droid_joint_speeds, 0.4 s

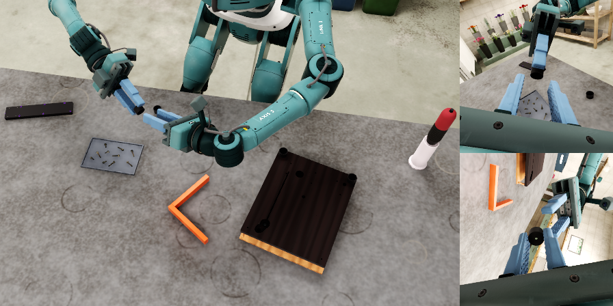R joints 73 43 -70 100 -79 28 -142, 557 -18 961, 41 87 -27, -34 42 84, 21. L joints 84 28 -82 55 -20 74 -115, 572 44 970, -17 -96 -20, -84 25 -49, 35. Torso joints 259. Base. Camera 1097 464 1830, -49 -22 -84, -41 91 0

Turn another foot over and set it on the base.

[-0.01, -0.01, 0.01, -0.01, 0.01, -0.01, -0.04, 0.92, -0.01, 0.00, 0.01, 0.00, 0.01, 0.00, 0.00, 0.68, 0.000, 0.000, 0.000, 0.000]
